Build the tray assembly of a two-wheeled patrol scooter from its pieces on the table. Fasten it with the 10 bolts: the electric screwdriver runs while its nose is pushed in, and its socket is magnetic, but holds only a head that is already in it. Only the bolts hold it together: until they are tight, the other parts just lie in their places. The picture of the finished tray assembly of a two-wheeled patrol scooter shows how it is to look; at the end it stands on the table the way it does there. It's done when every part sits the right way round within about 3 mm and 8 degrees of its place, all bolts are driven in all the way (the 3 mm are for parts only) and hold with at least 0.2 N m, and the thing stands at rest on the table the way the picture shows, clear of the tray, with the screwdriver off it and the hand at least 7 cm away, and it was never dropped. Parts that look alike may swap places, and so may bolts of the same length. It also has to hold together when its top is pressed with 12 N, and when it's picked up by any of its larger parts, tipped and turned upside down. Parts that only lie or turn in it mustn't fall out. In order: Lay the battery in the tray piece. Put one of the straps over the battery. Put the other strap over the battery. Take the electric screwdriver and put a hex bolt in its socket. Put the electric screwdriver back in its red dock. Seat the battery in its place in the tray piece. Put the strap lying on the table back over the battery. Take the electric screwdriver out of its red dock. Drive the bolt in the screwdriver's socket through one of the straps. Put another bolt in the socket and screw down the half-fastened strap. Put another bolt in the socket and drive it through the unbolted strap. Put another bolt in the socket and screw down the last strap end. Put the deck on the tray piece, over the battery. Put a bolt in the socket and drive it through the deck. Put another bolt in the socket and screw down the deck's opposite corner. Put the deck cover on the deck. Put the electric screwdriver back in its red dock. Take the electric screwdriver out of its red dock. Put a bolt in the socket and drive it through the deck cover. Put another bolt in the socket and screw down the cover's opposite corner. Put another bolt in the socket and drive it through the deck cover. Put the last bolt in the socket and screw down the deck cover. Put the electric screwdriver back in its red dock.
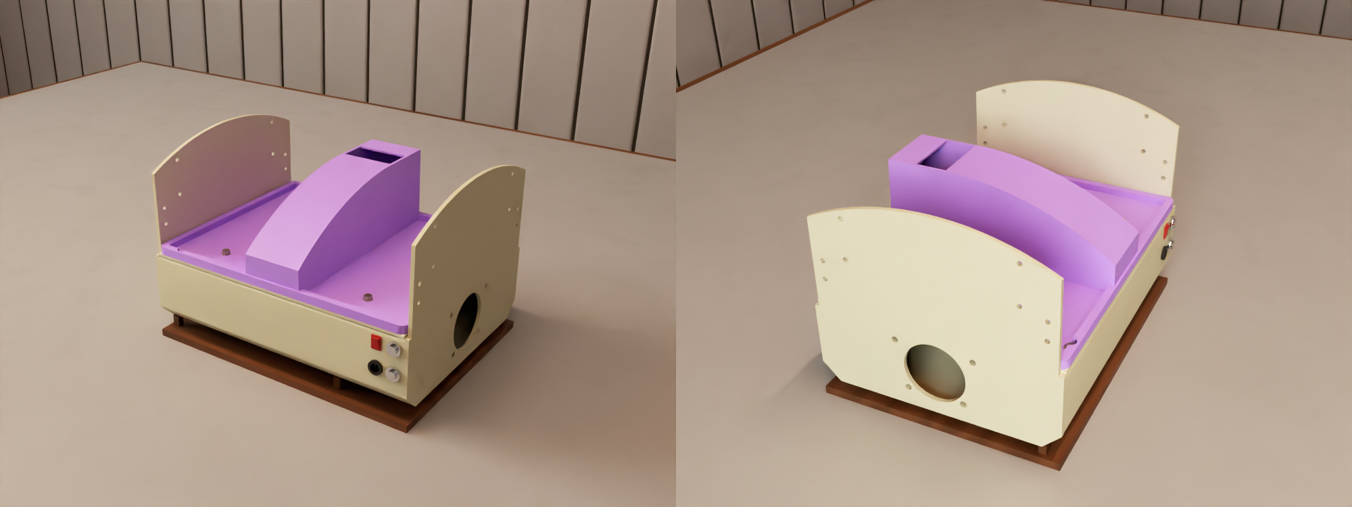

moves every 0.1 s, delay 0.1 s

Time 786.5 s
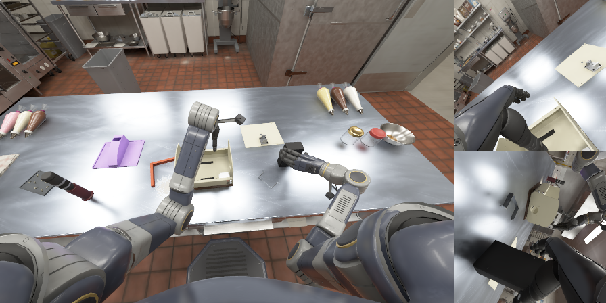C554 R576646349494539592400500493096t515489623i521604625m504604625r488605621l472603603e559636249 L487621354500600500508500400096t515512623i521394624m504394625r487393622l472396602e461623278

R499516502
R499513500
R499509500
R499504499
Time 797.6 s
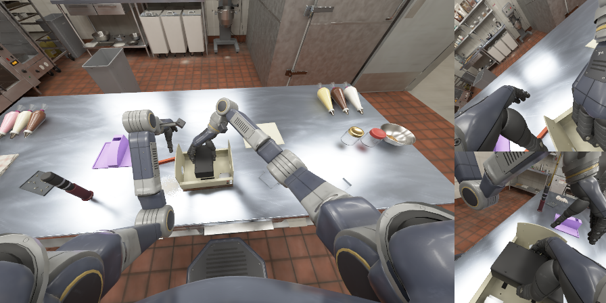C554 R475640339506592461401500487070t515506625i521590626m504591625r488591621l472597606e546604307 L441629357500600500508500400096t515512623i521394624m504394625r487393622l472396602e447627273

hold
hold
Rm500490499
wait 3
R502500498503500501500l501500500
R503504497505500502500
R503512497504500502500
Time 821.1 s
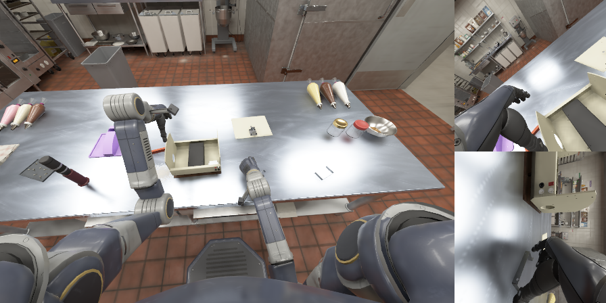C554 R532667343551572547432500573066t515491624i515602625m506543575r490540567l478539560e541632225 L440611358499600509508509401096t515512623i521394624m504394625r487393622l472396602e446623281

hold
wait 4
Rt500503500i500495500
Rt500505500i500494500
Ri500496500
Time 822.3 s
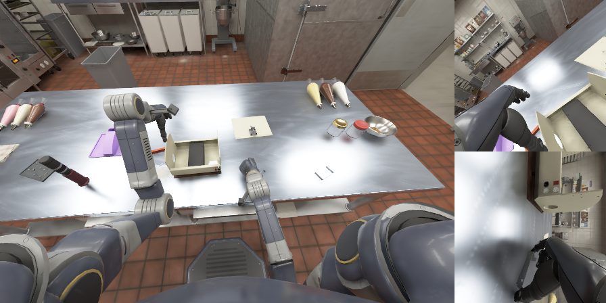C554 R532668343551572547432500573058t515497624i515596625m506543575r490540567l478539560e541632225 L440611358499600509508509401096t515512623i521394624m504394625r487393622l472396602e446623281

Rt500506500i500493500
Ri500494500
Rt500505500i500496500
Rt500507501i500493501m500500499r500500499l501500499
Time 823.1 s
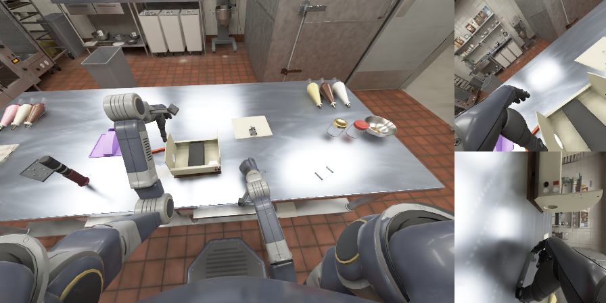C554 R532668343551572547432500573049t515502625i515589626m506543572r490540564l479539557e541632225 L440611358499600509508509401096t515512623i521394624m504394625r487393622l472396602e446623281

Rm500500497r500500497
Rm500500497r500500497l500500498
Rm500500497r500500497l500500498
Rm500500497l500500498
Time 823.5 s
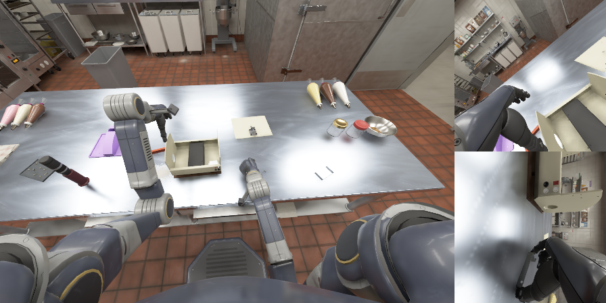C554 R532668343551572547432500573049t515502625i515589626m506543568r491540560l479539554e541632225 L440611358499600509508509401096t515512623i521394624m504394625r487393622l472396602e446623281

Rm500500497r500501497l500501498
R501496500499500502500m500500497
R501492501497500504500m500501498
R503488502491500510500m500501498r499501499l500501499
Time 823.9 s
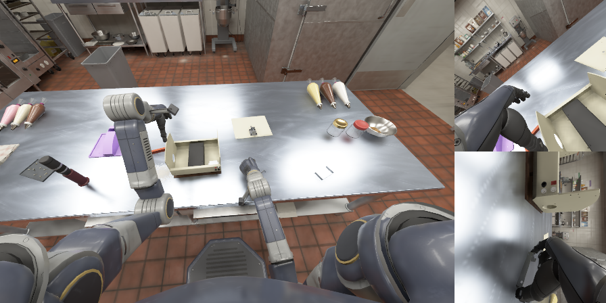C554 R533666343549575545432500573049t515502625i515589626m506544564r491541557l479540552e542633227 L440611358499600509508509401096t515512623i521394624m504394625r487393622l472396602e447623281

R504485502484500517500m500501499
R504485502479500523500t502524499r499501499l500501499
R504486503476500526500r500502499
R505488503475500527500l500501500
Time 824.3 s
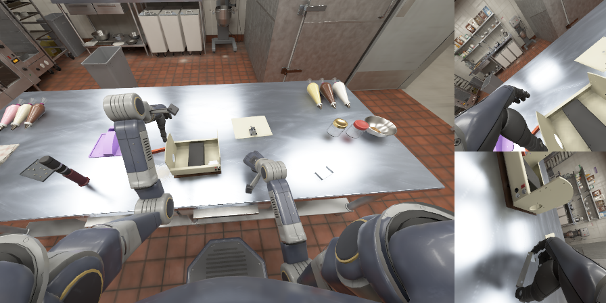C554 R533661344521596519432500573050t515502625i515589626m506545563r490542556l478541551e557636245 L440611358499600509508509401096t515512623i521394624m504394625r487393622l472396602e446623281

R506491503475500527500
R506494504475500528500
R505496504475501528500e530486536
R505497504475501527500
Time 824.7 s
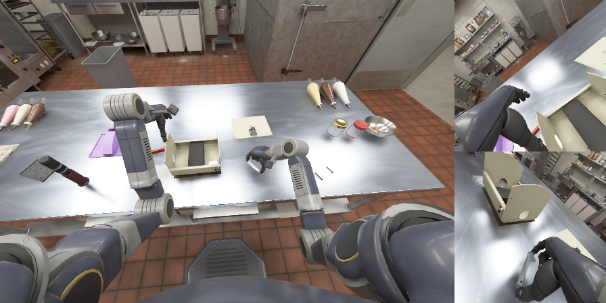C554 R533659344480596481432500573050t515502625i515589626m506545563r490543556l478542551e571632263 L440611358499600509508509401096t515512623i521394624m504394625r487393622l472396602e446623281

R505499504476500527500
R503502503479500524500
R502504502483501519500
R501505500490501511500
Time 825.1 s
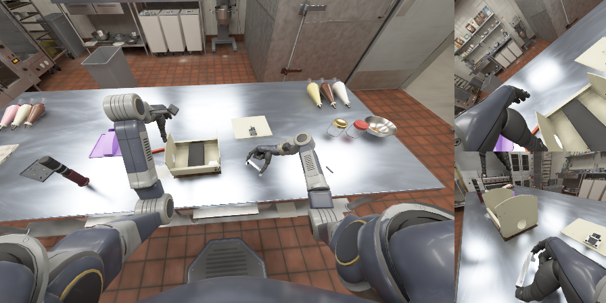C554 R533659344449572453432500573050t515502625i515589626m506545563r490543556l478542551e576627274 L440611358499600509508509401096t515512623i521394624m504394625r487393622l472396602e446623280

R500506499
R500505499
R500504499
hold
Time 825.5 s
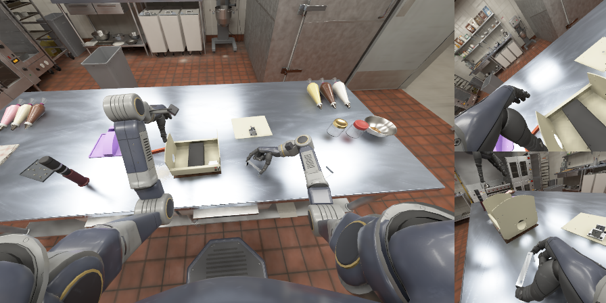C554 R534661344447569451432500574050t516502625i515589626m506545563r490543556l478542551e576626275 L440611358499600509508509401096t515512623i521394624m504394625r487393622l472396602e446623281

R500501499500500500500
Rt500524499
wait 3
Rt500518500i500482499
Rt500506500i500494500
Rt500499500i500501500
Rt500498500i500502500
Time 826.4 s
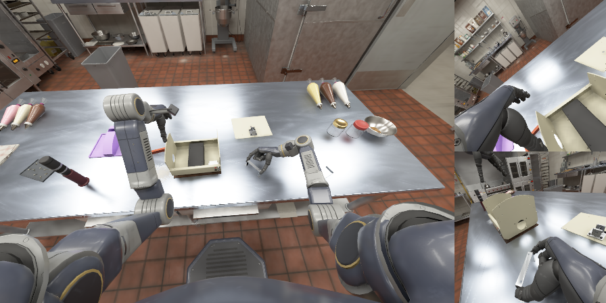C554 R534661344447569451432500574051t516501624i516590626m506545563r490543556l478542551e576626275 L440611358499600509508509401096t515512623i521394624m504394625r487393622l472396602e446623281

Rt500497500i500503500
Rt500496500i500504500
Rt500491499i500511499m500499505r500498504l501498502
Rt499492499i500510499m500498507r500499504l500499502
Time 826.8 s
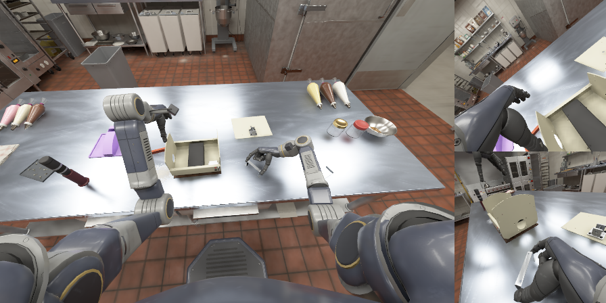C554 R534662344447569451432500574061t516495624i516597625m506544564r490542557l478541552e576626275 L440611358499600509508509401096t515512623i521394624m504394625r487393622l472396602e446623280

Rm500499507r500498507l501498505
R499499499m500500506l500499504
Rr500500503
Rm500500503r500500502l500500502
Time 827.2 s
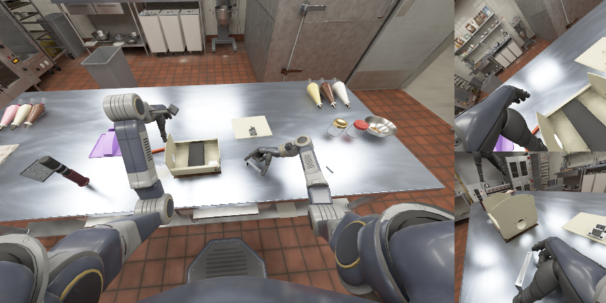C554 R533662344447569451432500574068t515490623i516603625m506543573r490540563l478540556e576626275 L440611358499600509508509401096t515512623i521394624m504394625r487393622l472396602e446623280

Rr500500502
Rl500500502
Rr500500501
Rr500500501l500500502
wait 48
R500499498501500499500
R499498497505500495500
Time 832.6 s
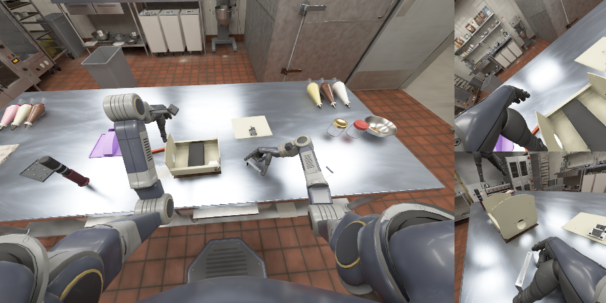C554 R533662344447569451432500574068t515490623i516603625m506543574r490540566l478539560e576627274 L440611358499600509508509401096t515512623i521394624m504394625r487393622l472396602e446623280

R497498497510500489500
R496497496515500483500
R496496495519500479500
R496496495521500477500
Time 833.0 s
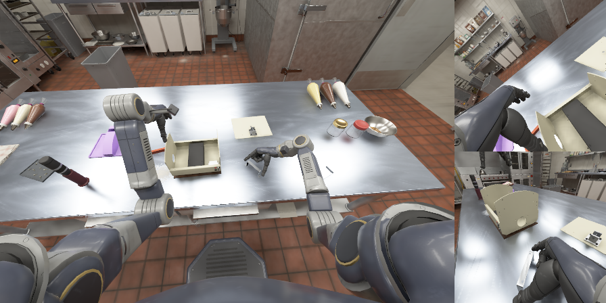C554 R533661343463586466432500574068t515490623i516603625m506543574r490540566l478539560e573631266 L440611358499600509508509401096t515512623i521394624m504394625r487393622l472396602e446623280

R495496495520500477500
R496497496517500481500
R497498497513500487500
R499499498507500493500
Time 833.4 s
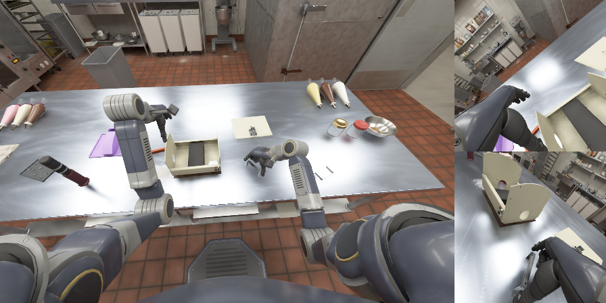C554 R533661343492599493433500574068t515490623i516603625m506543574r490540566l478539560e567634256 L440611358499600509508509401096t515512623i521394624m504394625r487393622l472396602e446623281

hold
R500499499
hold
hold
hold
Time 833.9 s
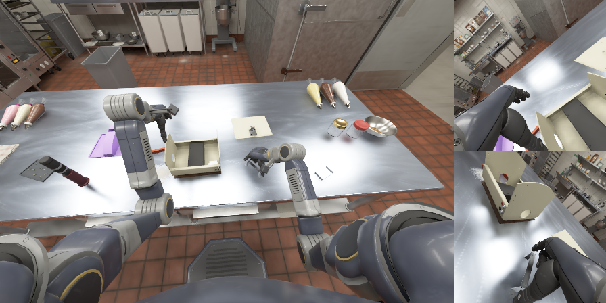C554 R532660343496600496433500574068t515490624i516603625m506543574r490540566l478539560e566634256 L440611358499600509508509401096t515512623i521394624m504394625r487393622l472396602e446623281

Rt500507501i499495501
hold
Ri500494500
Rt500507501i500494501m500500499r500500499l501500499
Rt500515501i500486502m500500497r500500497l501500498
Rt500499500i500501500m500501500r500499500l500499500
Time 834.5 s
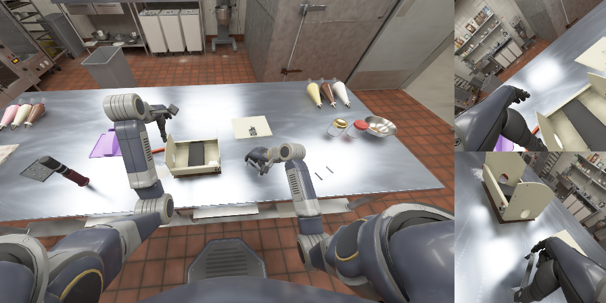C554 R532660343496600496433500574054t515500625i515594626m506543574r490540566l479539559e566634256 L440611358499600509508509401096t515512623i521394624m504394625r487393622l472396602e446623281

Rt500497499r500500501
Rt500506500i501495500m500500501r500500501l500500499
Rt501518500i501483501m500500497r500500497l501500498
Rt501524500i501476500r500500497l501501497
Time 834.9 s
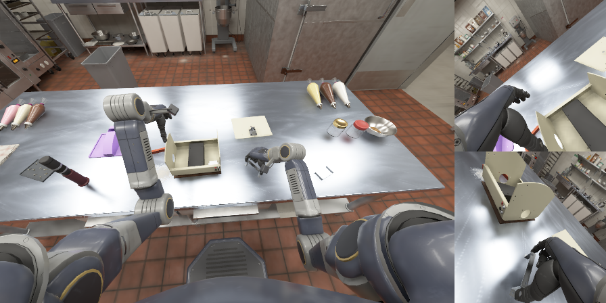C554 R532660343496600496433500574050t515502625i515592626m506544573r490540565l479539558e566634256 L440611358499600509508509401096t515512623i521394624m504394625r487393622l472396602e446623281

Rm500500497r500500497
Rt501523499i501477499m500500497r500500497l500500498
Rm500500497l500500498
Rm500500497r500500497l500500498
